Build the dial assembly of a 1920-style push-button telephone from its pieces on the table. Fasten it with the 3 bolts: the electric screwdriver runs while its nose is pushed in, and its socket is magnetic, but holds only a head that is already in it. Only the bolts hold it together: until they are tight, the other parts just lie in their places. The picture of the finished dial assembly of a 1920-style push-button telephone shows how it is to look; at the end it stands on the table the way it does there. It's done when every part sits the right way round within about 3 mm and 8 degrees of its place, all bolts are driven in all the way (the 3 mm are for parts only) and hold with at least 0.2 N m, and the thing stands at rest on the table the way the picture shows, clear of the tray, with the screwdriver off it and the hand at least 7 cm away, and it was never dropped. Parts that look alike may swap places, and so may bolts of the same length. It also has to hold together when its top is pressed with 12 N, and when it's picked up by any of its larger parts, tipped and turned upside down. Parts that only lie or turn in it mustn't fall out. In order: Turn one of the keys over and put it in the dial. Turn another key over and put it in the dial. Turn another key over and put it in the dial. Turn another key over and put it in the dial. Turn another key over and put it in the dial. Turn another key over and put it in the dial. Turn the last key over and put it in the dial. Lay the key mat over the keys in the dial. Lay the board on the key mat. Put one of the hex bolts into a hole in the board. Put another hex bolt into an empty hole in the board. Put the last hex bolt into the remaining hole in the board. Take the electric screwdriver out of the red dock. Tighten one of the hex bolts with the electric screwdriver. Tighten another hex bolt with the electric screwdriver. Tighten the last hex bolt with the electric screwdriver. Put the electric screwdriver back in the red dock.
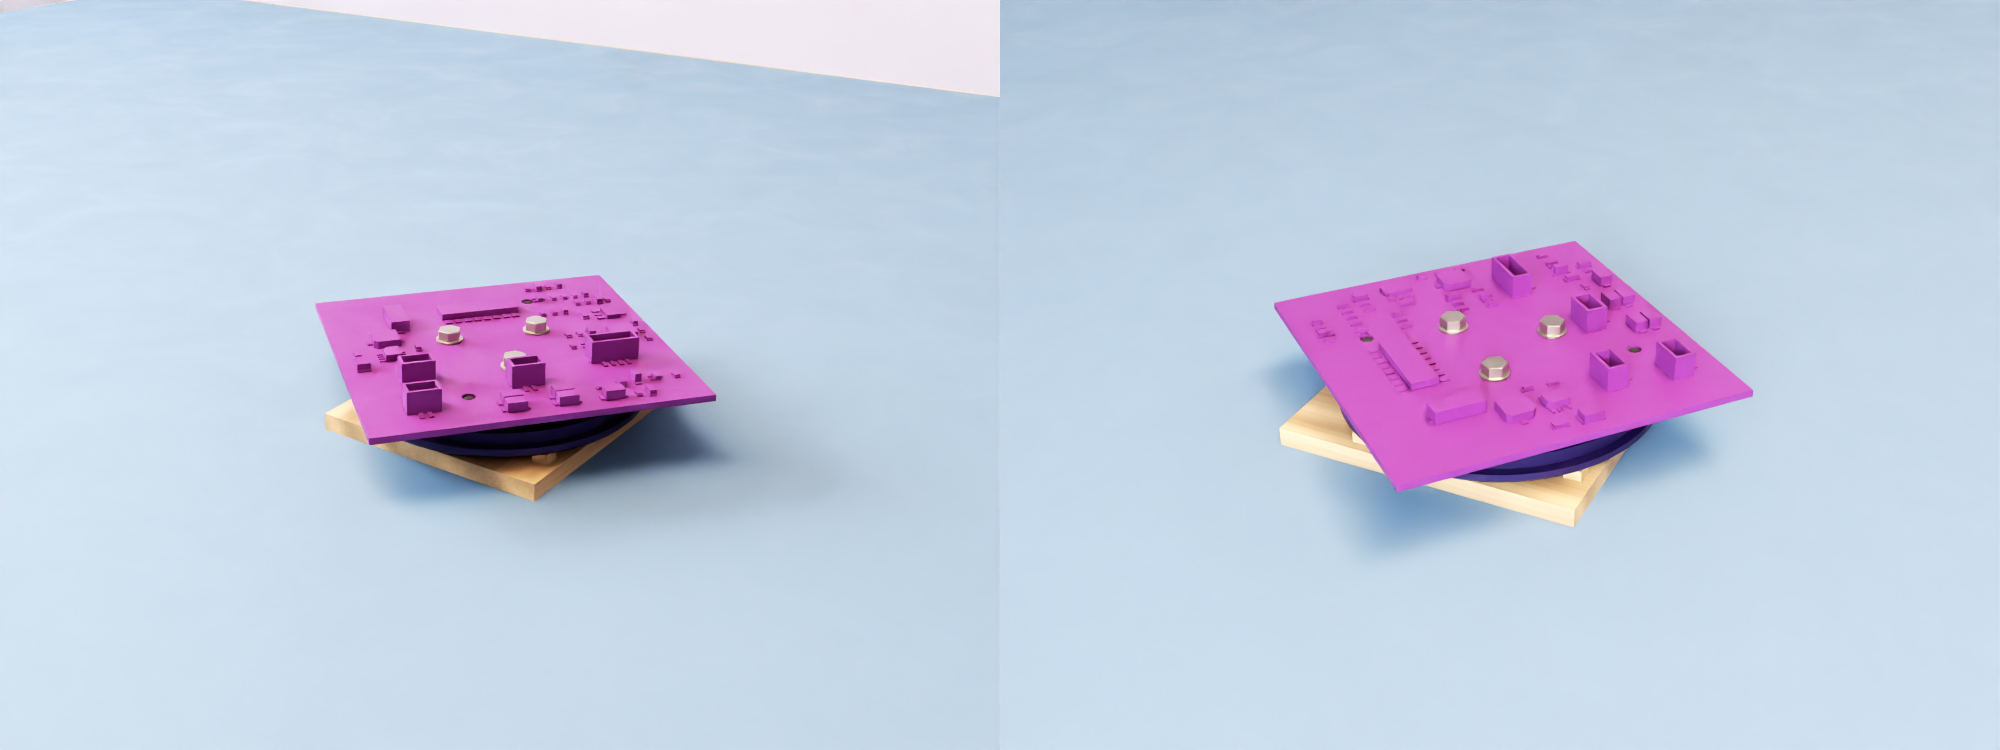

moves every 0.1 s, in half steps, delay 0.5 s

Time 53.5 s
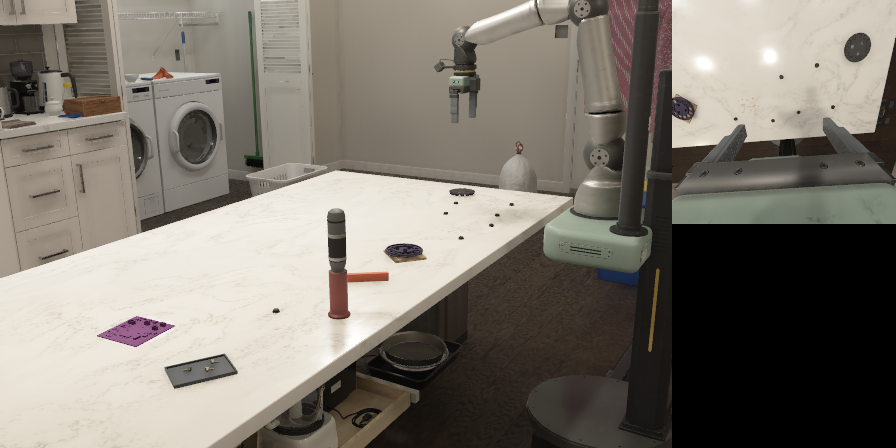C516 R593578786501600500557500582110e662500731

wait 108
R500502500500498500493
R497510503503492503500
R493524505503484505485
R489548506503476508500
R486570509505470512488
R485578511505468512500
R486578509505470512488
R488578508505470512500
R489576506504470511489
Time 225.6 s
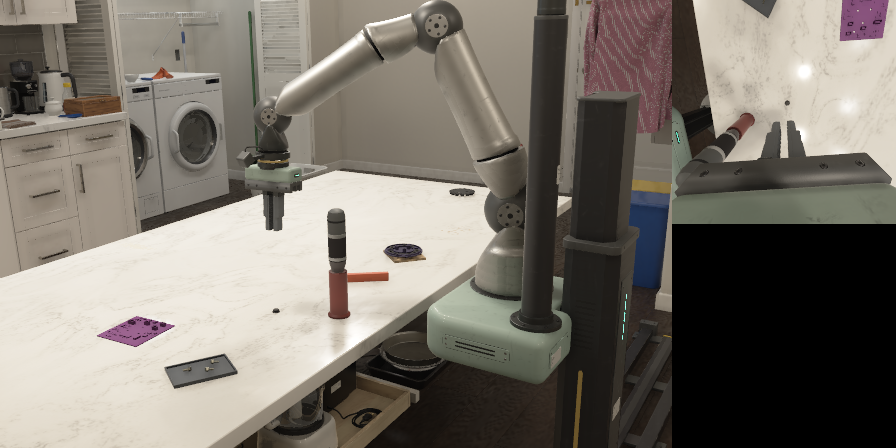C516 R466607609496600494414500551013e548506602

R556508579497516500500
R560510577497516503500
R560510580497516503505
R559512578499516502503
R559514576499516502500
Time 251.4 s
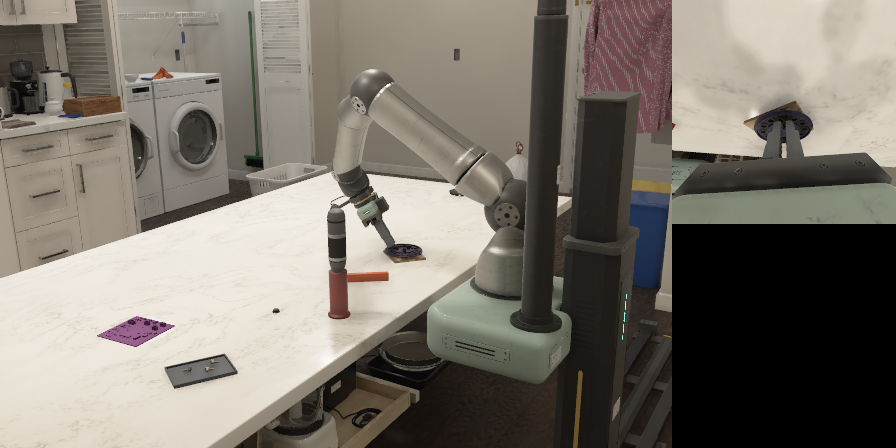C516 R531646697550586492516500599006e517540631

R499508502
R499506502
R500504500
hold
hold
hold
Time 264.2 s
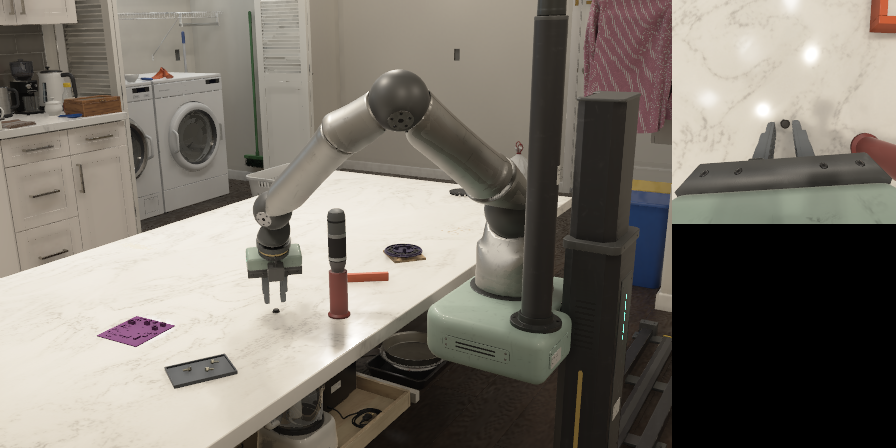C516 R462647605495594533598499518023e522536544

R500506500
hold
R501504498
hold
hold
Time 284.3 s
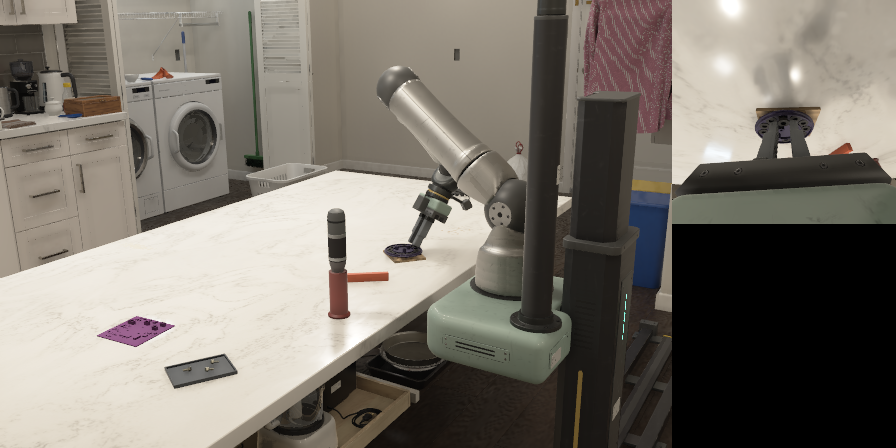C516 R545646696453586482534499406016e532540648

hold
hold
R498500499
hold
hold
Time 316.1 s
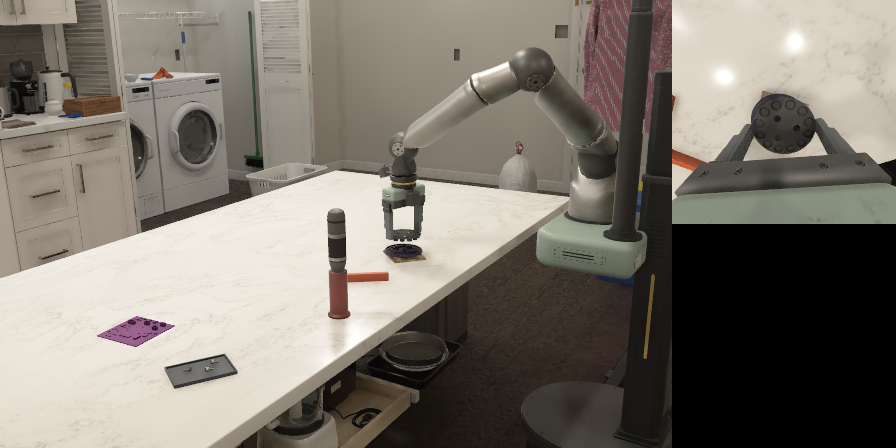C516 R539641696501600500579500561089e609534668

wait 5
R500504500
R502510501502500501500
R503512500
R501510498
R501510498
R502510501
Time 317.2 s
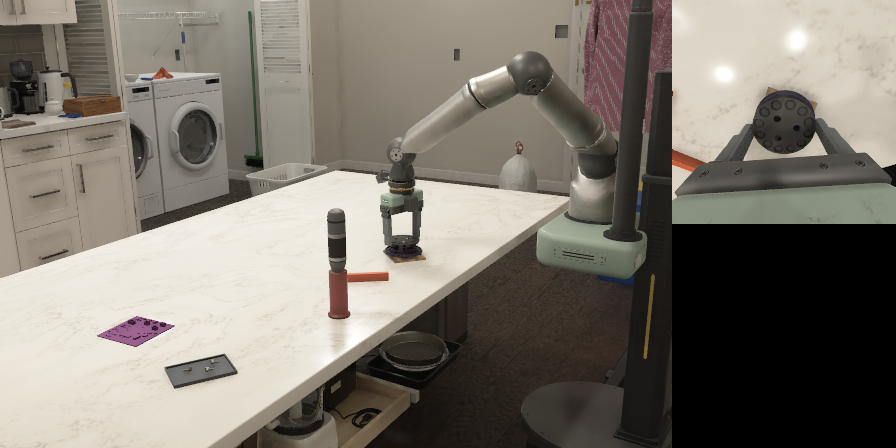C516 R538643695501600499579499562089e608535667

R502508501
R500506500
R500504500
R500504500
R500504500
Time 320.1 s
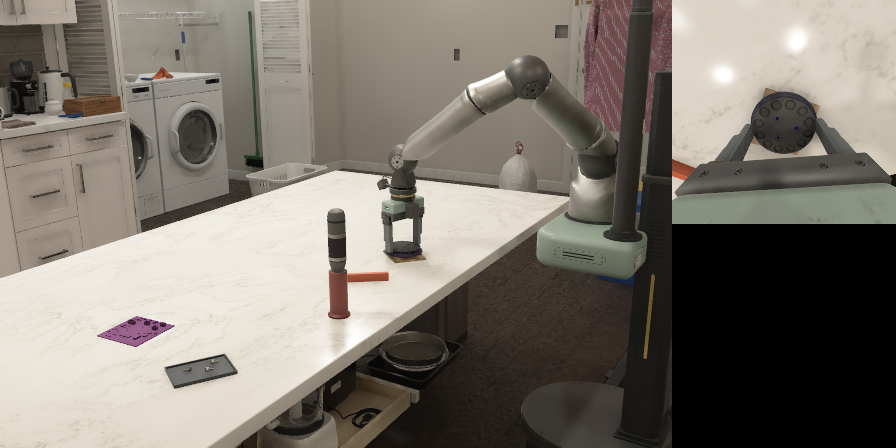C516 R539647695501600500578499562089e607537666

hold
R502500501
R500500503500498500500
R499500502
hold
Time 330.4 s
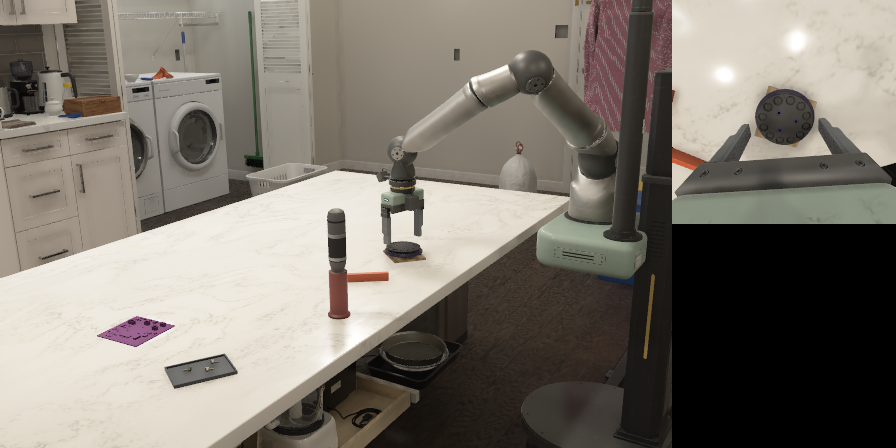C516 R539642695501600500579499562098e609535667

R460432494
R459438496
R461444495
R469456496
R476468497e487508502
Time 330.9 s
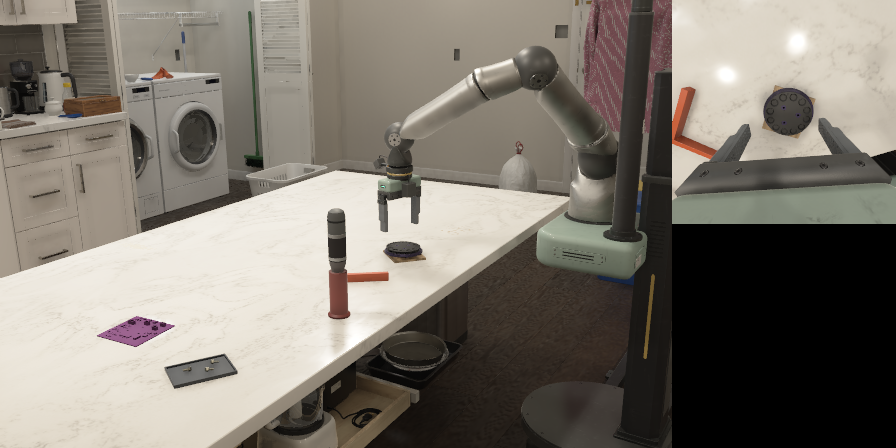C516 R535629694501600500579500562098e612531668

R486480498
R496494499
hold
hold
hold
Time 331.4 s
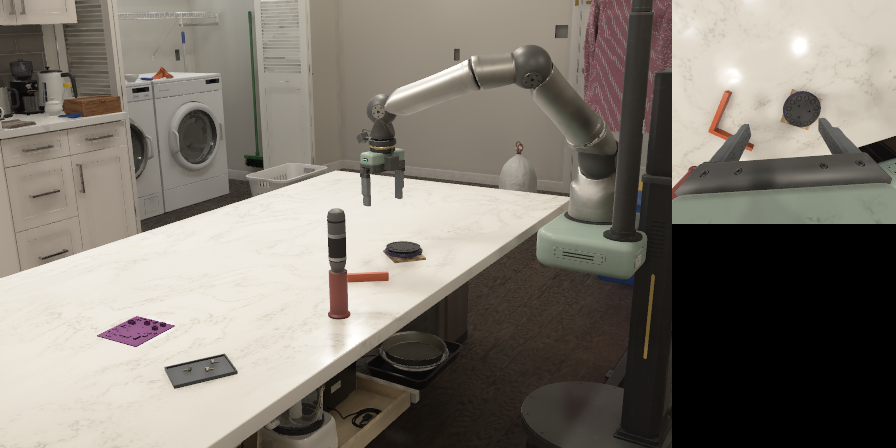C516 R525614693501600500579499562098e608533671

hold
B500502500
B500506500
B500512500
B500519500
B499525500
B499530500
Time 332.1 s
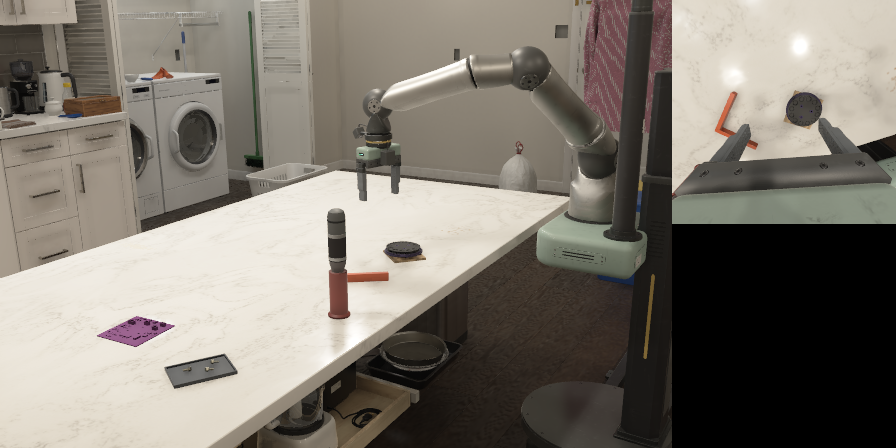C516 R524612693501600500579499562098e608533671

B500535501
B500540501
B499544500
B499549500
B499553500
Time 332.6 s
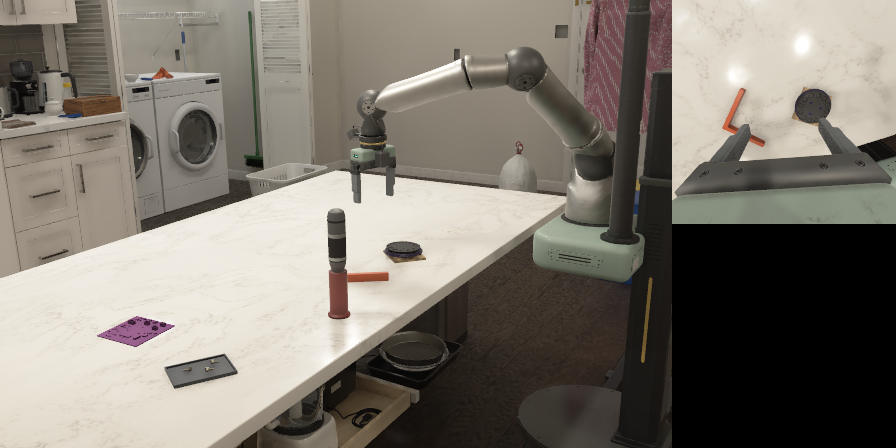C516 R518612685501600500579500562098e602533662

B499557501
B500560501
B499563500
B499565500
B499568501
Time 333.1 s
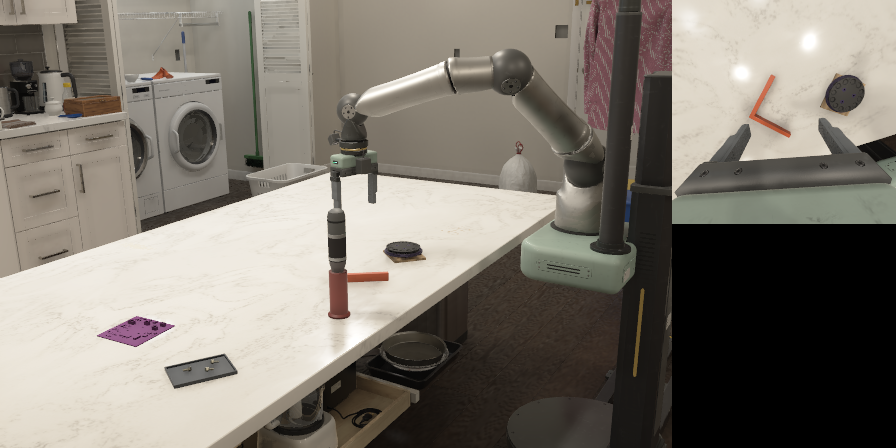C516 R504612665501600500579500562098e587533640

B499570501
B500571500
B499571500
B499571501
B499571501
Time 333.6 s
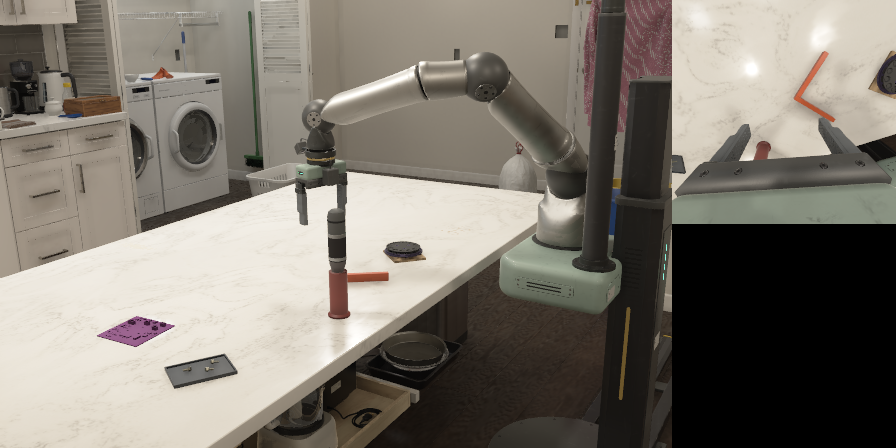C516 R484612636501600500579499562098e566533611

B499571500
B500570500
B499568501
B499566501
B500563501
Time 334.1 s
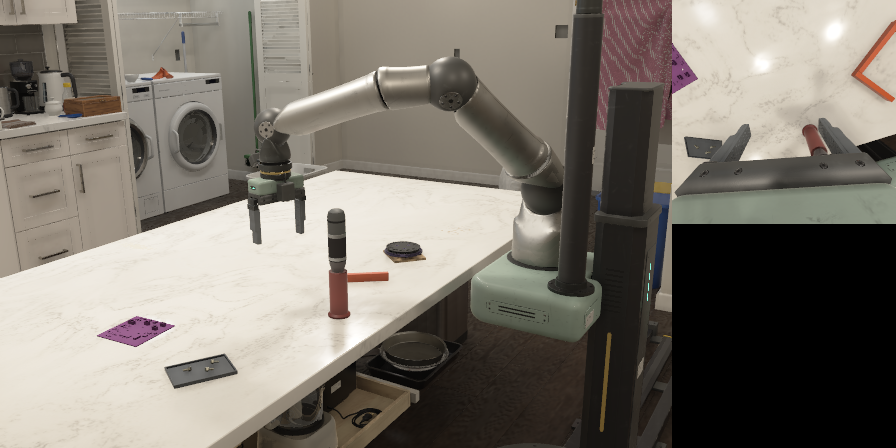C516 R461612603501600500578499562098e544533578

B499560500
B499557500
B500553500
R499500502 B500549501
B500545501
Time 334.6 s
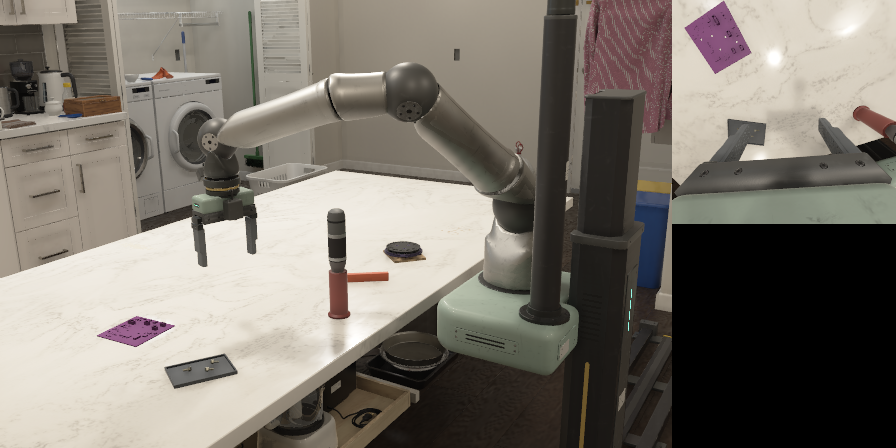C516 R439612571501600500578499562098e522533547

B500540500
B499534500
B499529500
B500524500
B501519500
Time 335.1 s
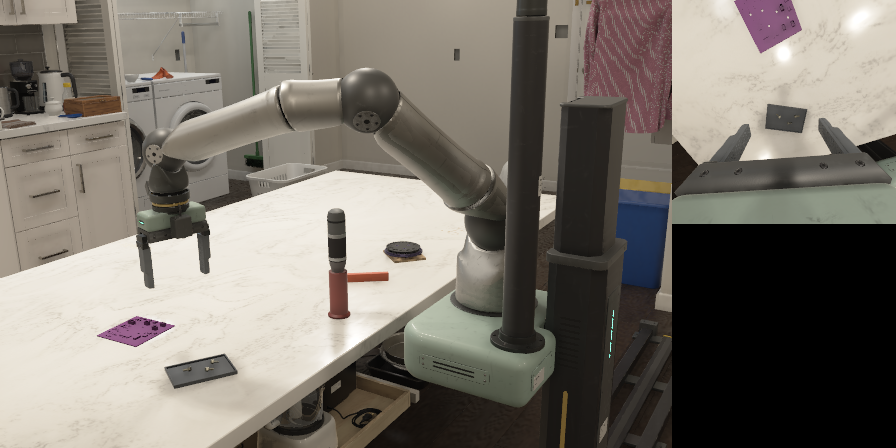C516 R422612546501600500578499562098e505533523

B500513500
B499507500
hold
hold
hold
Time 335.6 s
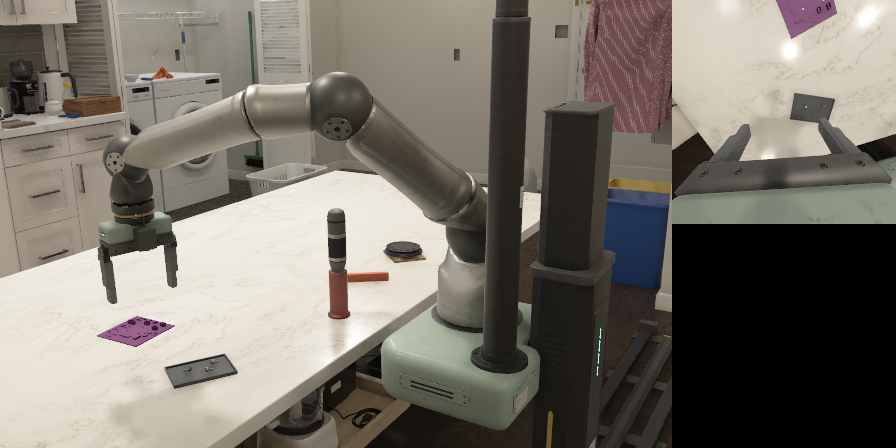C516 R412612532501600500578499562098e496533511

hold
hold
hold
hold
hold
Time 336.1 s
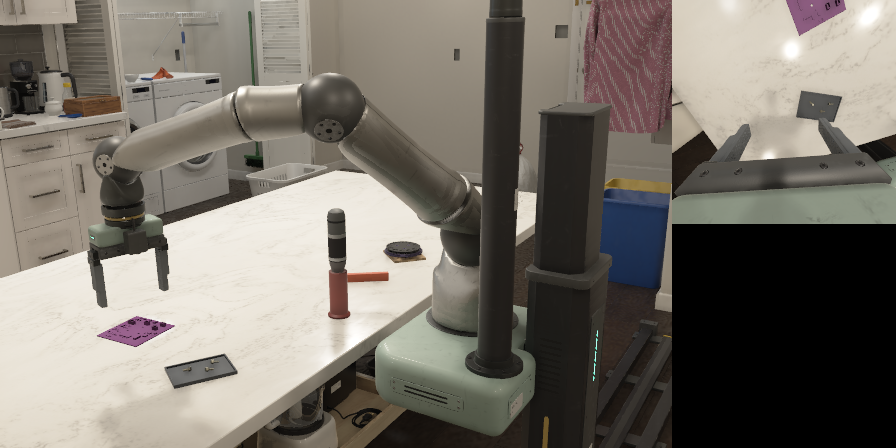C516 R411612530501600500578499562098e496533509

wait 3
R499498504500496500497
R498496514500486500500
R493496529500474500491
R489506546500460500500
R485516559500450500492
R484522561500448500500
R485524559500446500492
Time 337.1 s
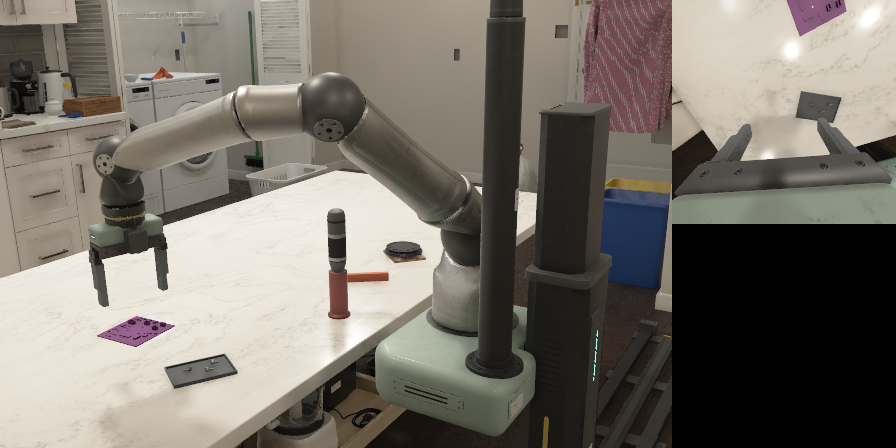C516 R410611532501600500575499566095e495532510

R485524559500446500500e474510536
R484524561500448500491
R483524559500448500500
R480524559500446500492
R481526558500446500500
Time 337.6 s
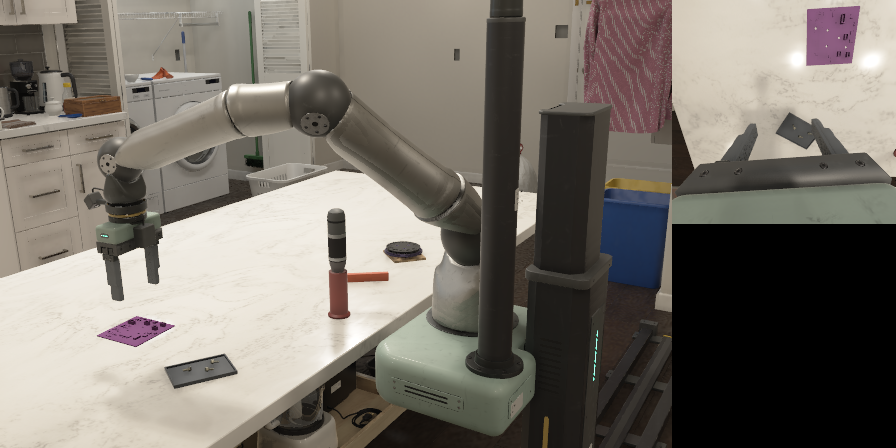C516 R407616547501600500538499593069e489532521

R484528558500448500492
R485528559500448503500
R487528560500446503492e478520540
R484530558500448500500
R482534556500448500492
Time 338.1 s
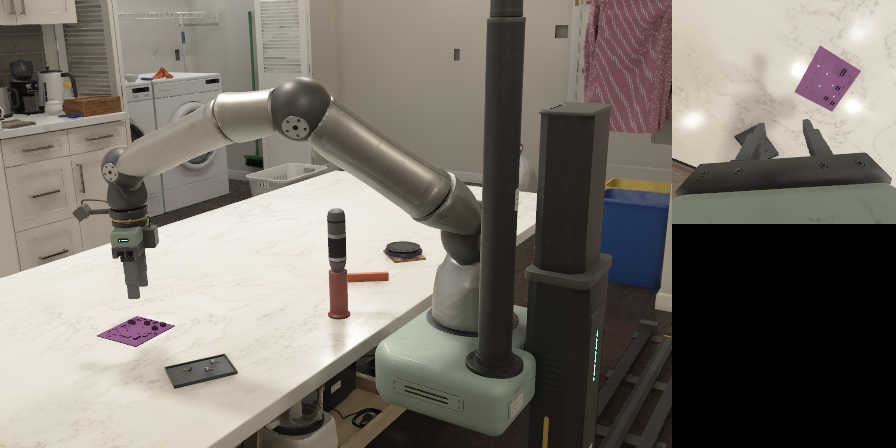C516 R402623564502600501487500599053e482536533

R484534558500448500500
R485536556500452500494
R487540548500458500500
R490540536502466501500
R496538520500478503500
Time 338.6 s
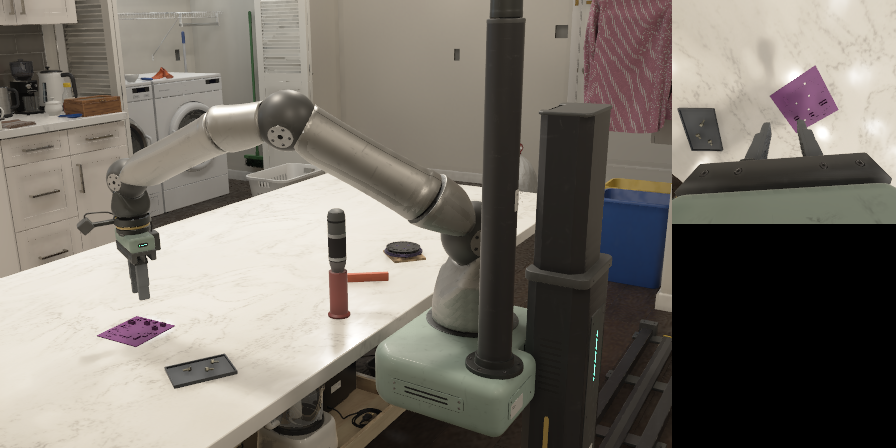C516 R398631580501600501440500580029e476543546

R501532508
R500516503500498500500
hold
hold
hold
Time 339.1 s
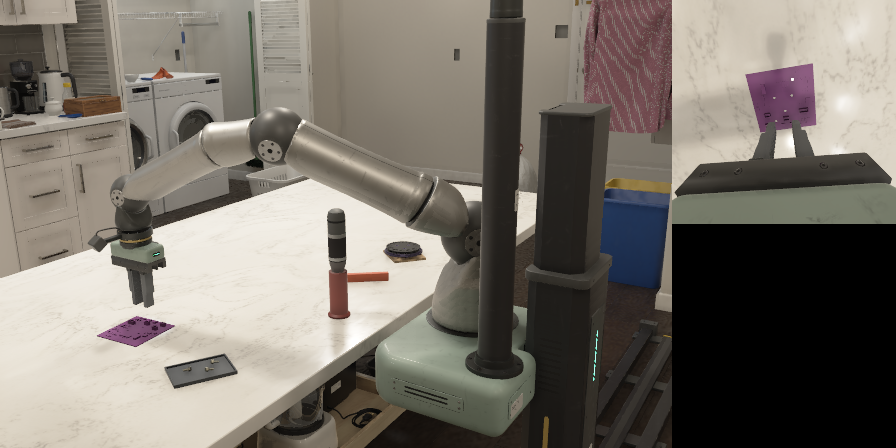C516 R395642592500600501415500553023e472550556

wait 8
R499512502500498500500
R500526503500496500500
R500528503
R502518501
R500510500
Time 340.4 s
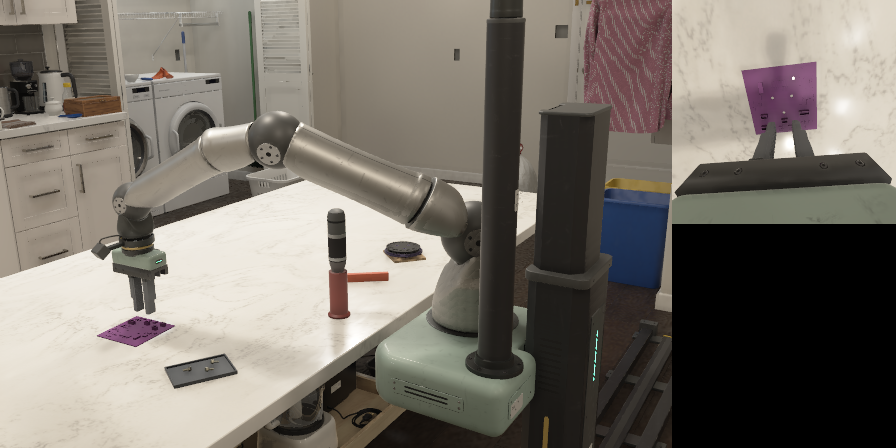C516 R395644592500600501415500553023e471551556

R499508502
R499508502
R502508501
R502506501
R500504500
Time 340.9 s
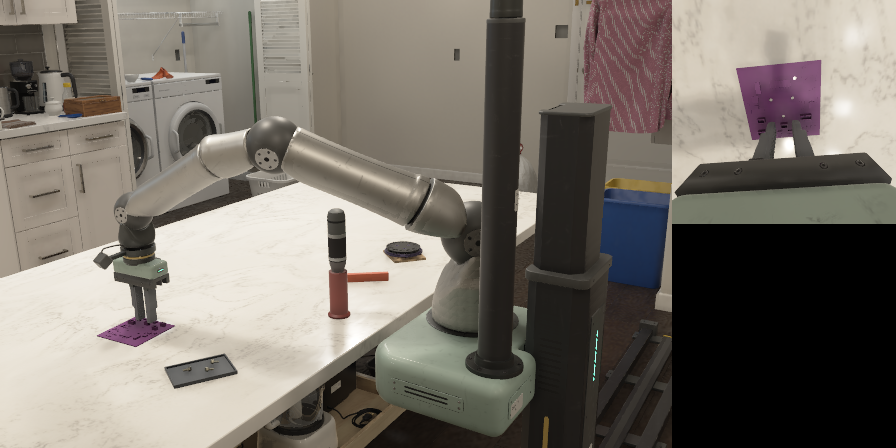C516 R395649593500600501414500551023e470554557

hold
hold
hold
hold
hold
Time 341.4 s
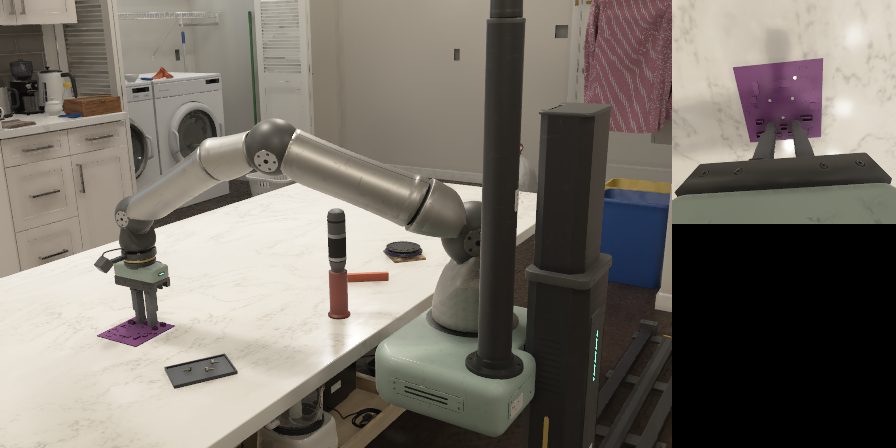C516 R395651593500600501414500551023e470555557

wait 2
R500500500500498500497
hold
R500500500500500500497
hold
R500500500500500500497
hold
R500500500500500500497
hold
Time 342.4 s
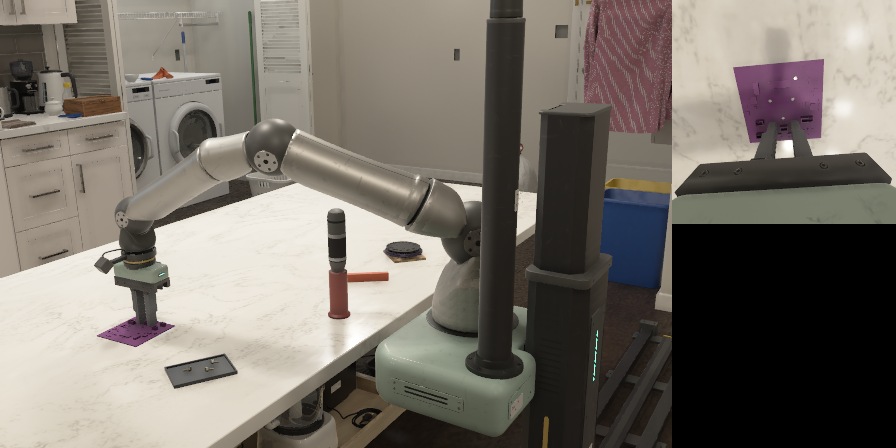C516 R395651593500600501414500550016e470555557

R500500500500500500497
hold
hold
R500498500
R500494500
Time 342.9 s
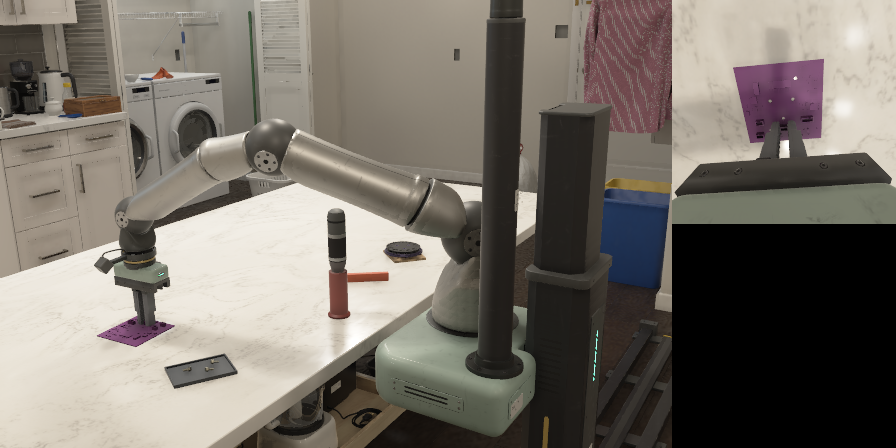C516 R395651593500600501414500550011e470555557

R500488500e501496490
R500486500
R500492500
R500496500
hold
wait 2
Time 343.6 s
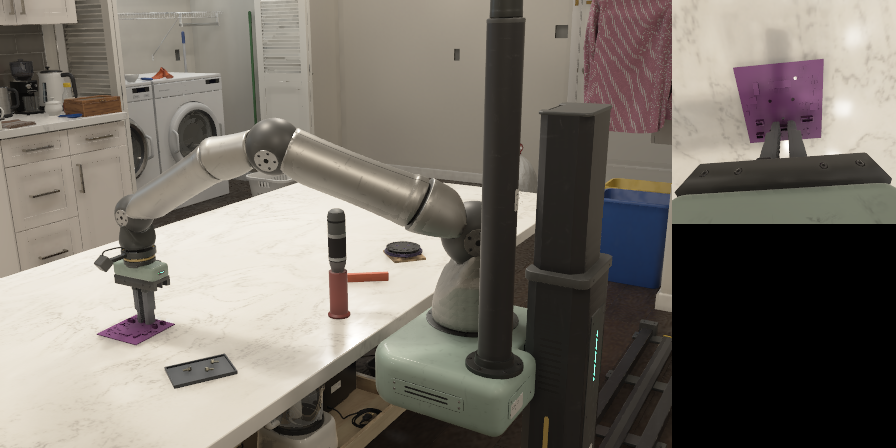C516 R395649593500600501414500550010e470554556

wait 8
R502496501500502500495
R506478505500504500500
R512462511500512500500
R529462525500530500500
R544472538500544500500
R551476545500550500500
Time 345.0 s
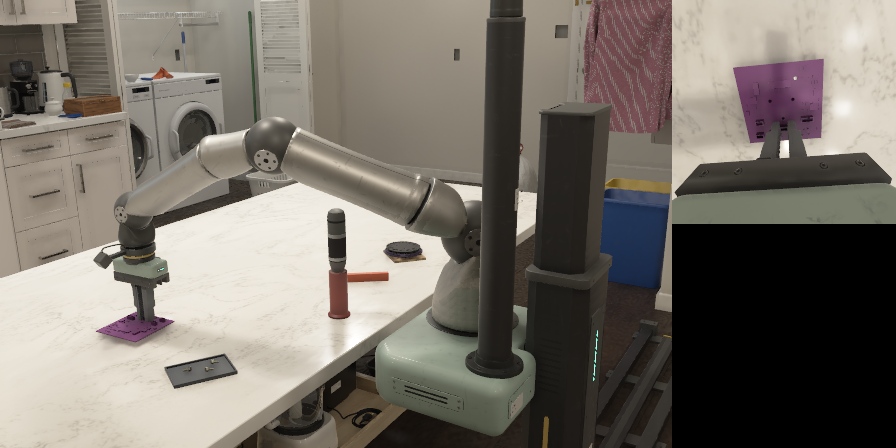C516 R395649593500600501414500551010e470554556

R552480543500552500500
R554486545501552498500
R557490545501554498500
R554492542498554499500e513482498
R551494542500552500500
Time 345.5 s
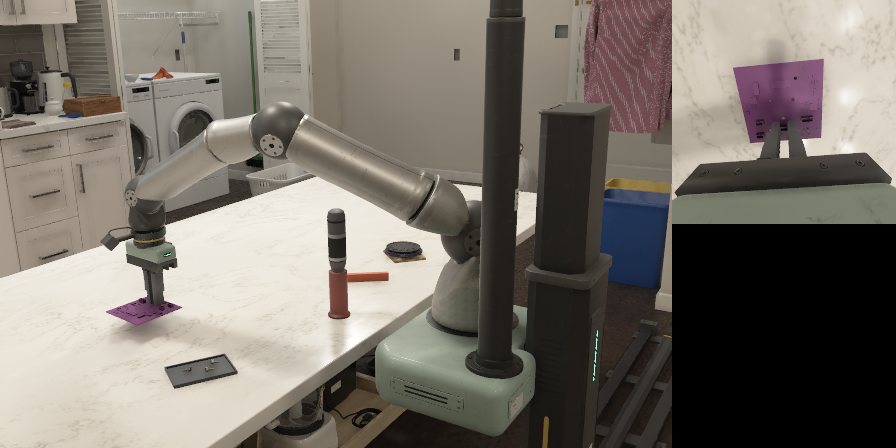C516 R403640599500600501430499571010e475544557

R552496541500552500500
R555496540500554500500
R555496543500554500500
R554498545498552499500
R555498546498552499500e503498505
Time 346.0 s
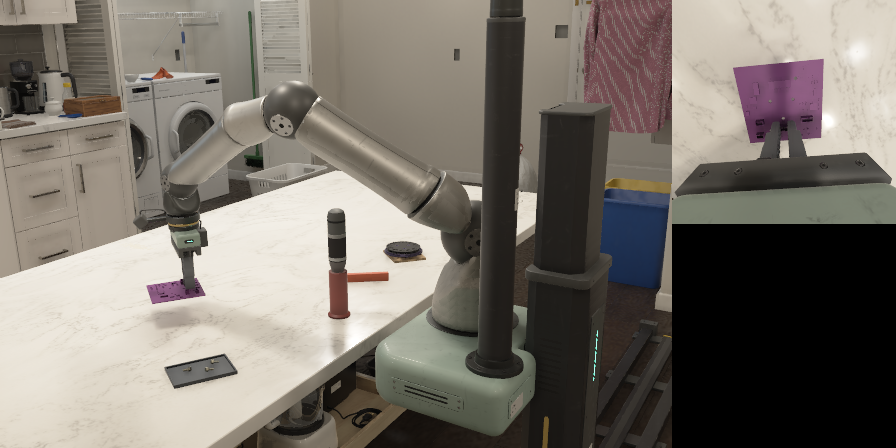C516 R419637611501600501475500597010e479538557

R554498545501554498500
R552498543501552498500
R553498546500552500500
R552496543500554500500
R551498539500552500500
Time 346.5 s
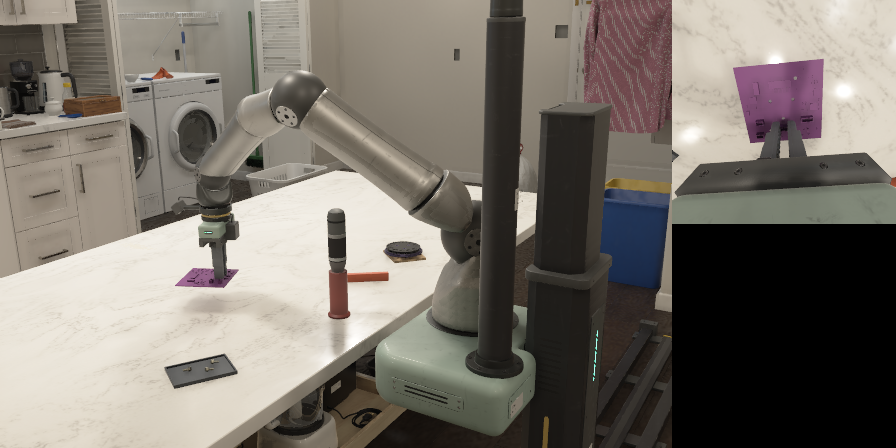C516 R434636623501600500526500597010e482535559

R551498542500552500500
R553498546500554500500e495508514
R552498543500554500500
R552500543501552498500
R553500546500552500500
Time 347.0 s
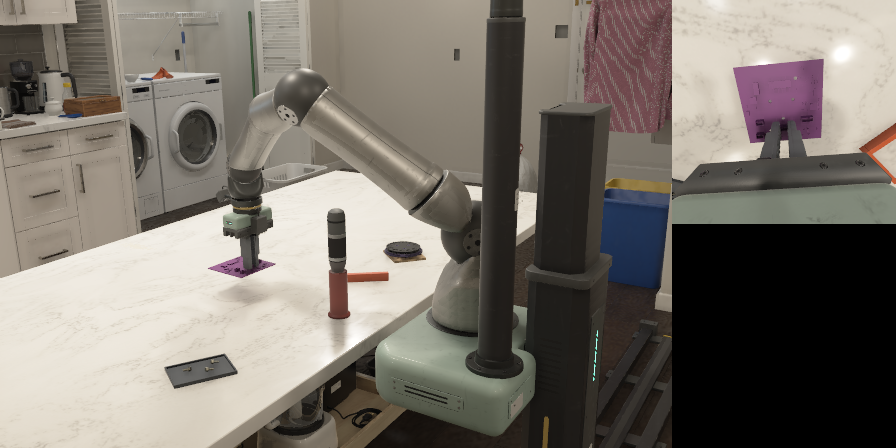C516 R450635634501600500571499571010e483534562

R554500545500552500500
R557500545500554500500e496514526
R554500545500554500500
R554500545500552500500
R555500543501552498500
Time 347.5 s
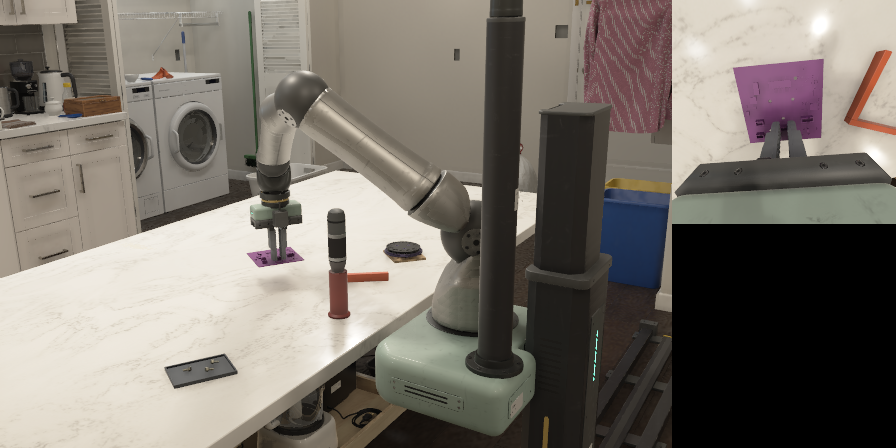C516 R465635646501600499596499526010e483536568

R555502543501554498500
R552500543500554500500e497520534
R555500543500552500500
R554502545502552501500
R554502545502554501500
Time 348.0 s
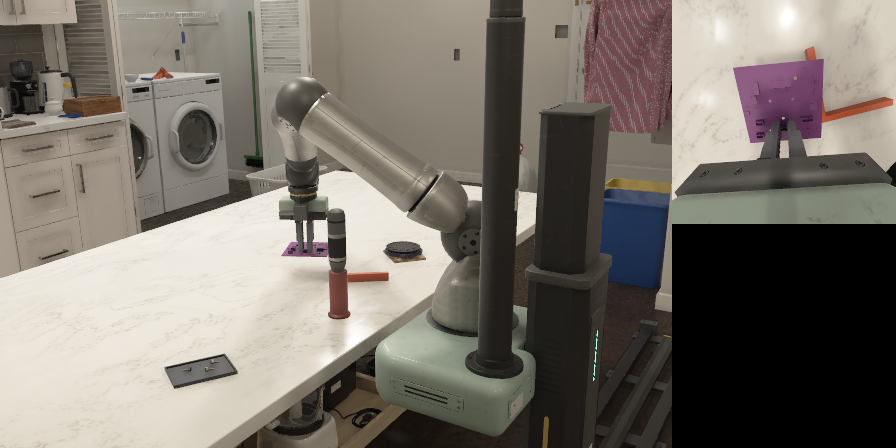C516 R480635657500600499597499475010e483540576

R553500546500554500500e506528542
R553500546500552500500
R553500546500552500500
R555498546500552500500
R555500546501554498500
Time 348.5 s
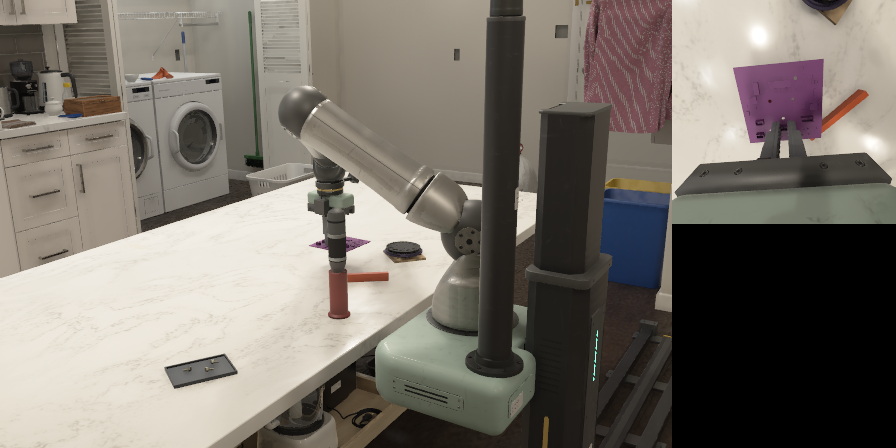C516 R495636669500600499571500430010e484545587

R554504542501554498500e511528545
R552504541502552501500
R552504541502552501500
R555502540500552500500e524528545
R548502539500548500500
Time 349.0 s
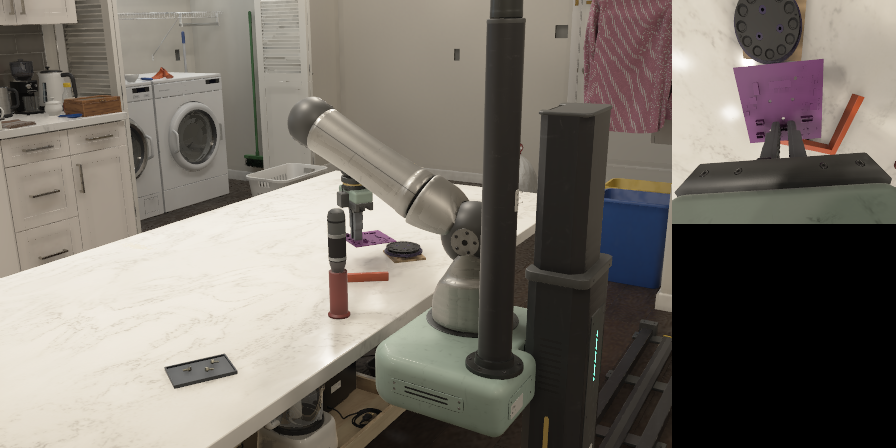C516 R510635681499600499527499404010e487552600

R542504534500542500500
R531510525500530500500
R518514516500518500500
R508510507501508498500
hold
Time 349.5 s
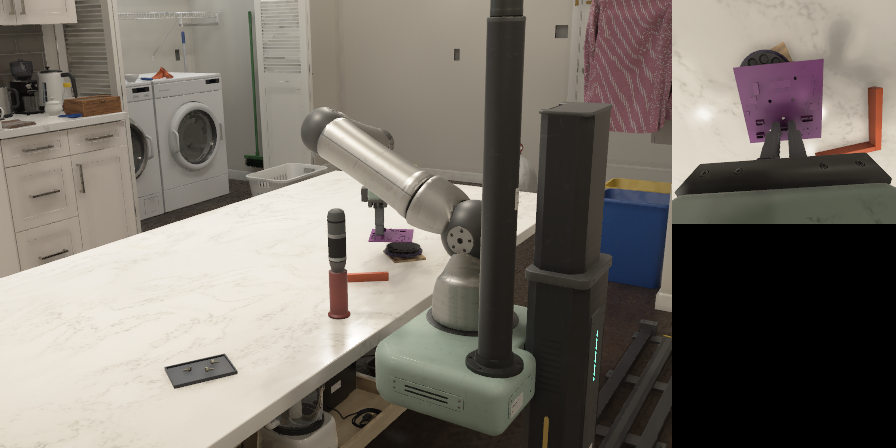C516 R525636693499600500476499403010e494559612

R500500500500500500500
hold
hold
hold
hold
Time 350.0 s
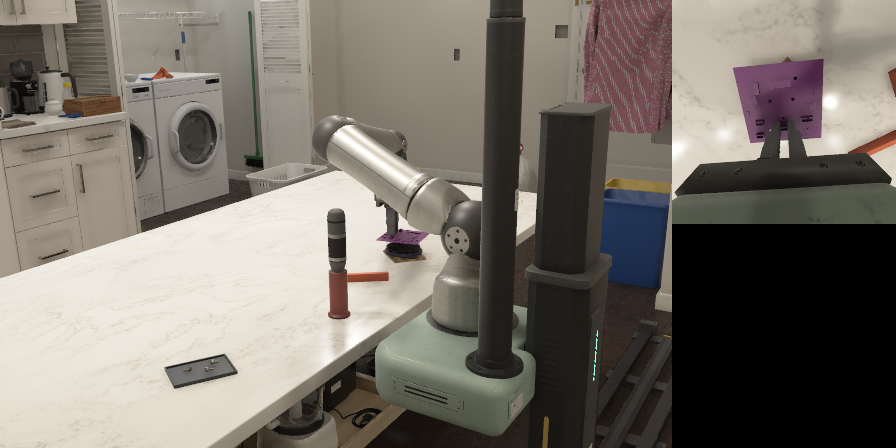C516 R531639697499600500457500410010e496562617

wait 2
R500504500
R500510500
R499514502
R497514500
R497514500
R498512499
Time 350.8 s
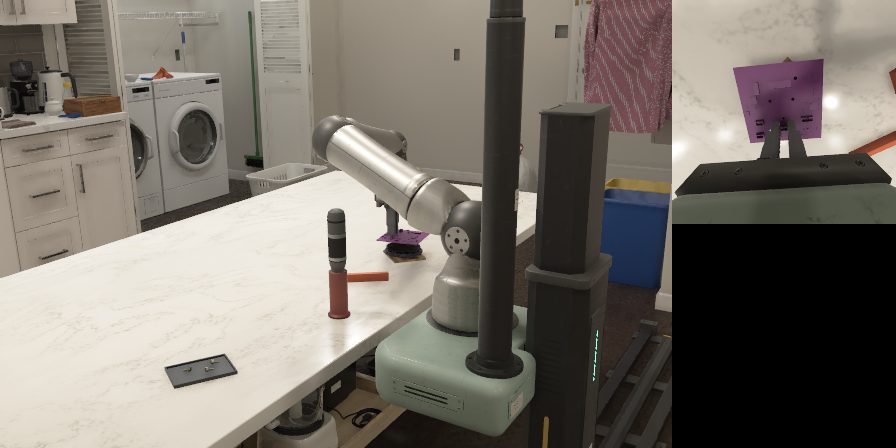C516 R531639697499600500457500410010e497562617

R500510500
R501508498
R503508500
R500508500e496510502
R500506500
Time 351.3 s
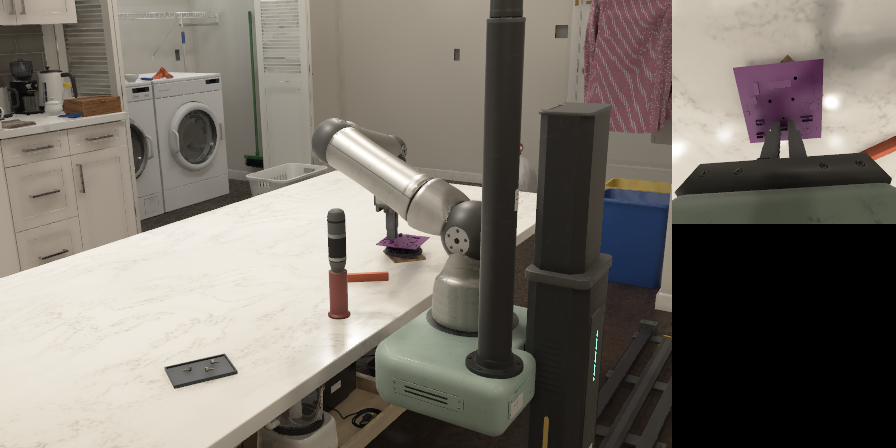C516 R531643698499600500457499410010e496564617

R500504500
hold
R500502500
hold
hold
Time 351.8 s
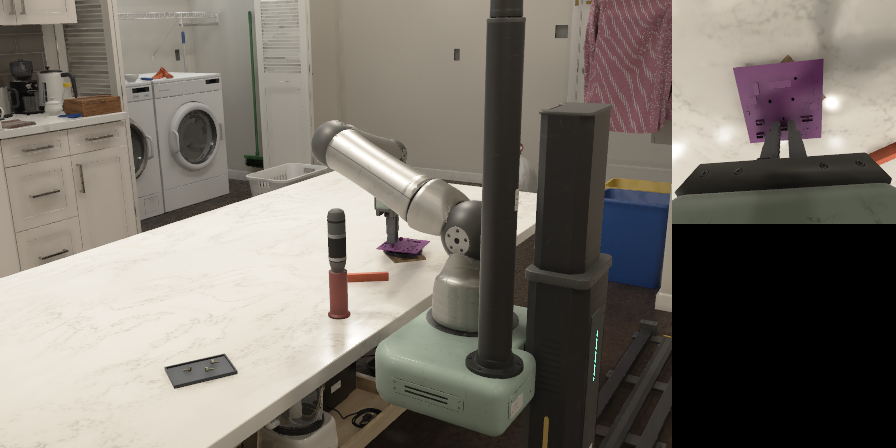C516 R531645697499600500457499410010e496565618

hold
hold
hold
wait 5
R500502500500500500515
R500502500500500500512
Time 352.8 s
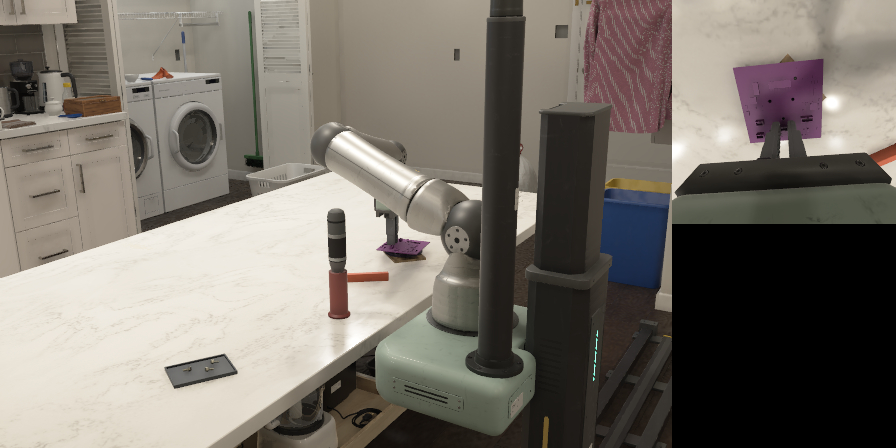C516 R531645697499600500457500410010e496566618

hold
hold
R500498500
R500494500
R500486500
R498480499
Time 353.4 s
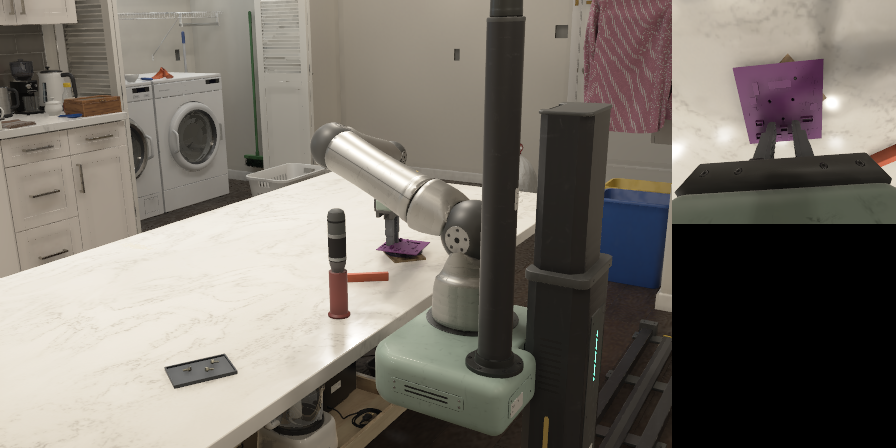C516 R531646697499600500457500410022e496566618

R498476499500500500536
R500474500
R499478502
R500488500
hold
hold
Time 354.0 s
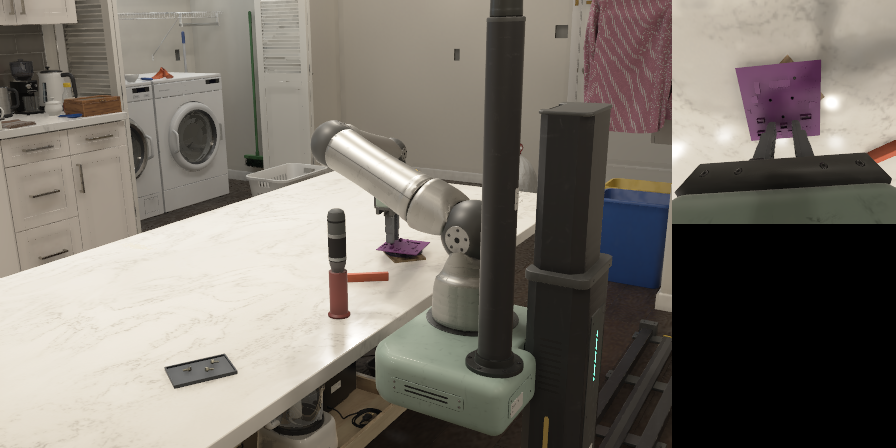C516 R531642697499600500457500410022e496563617

hold
hold
hold
hold
hold
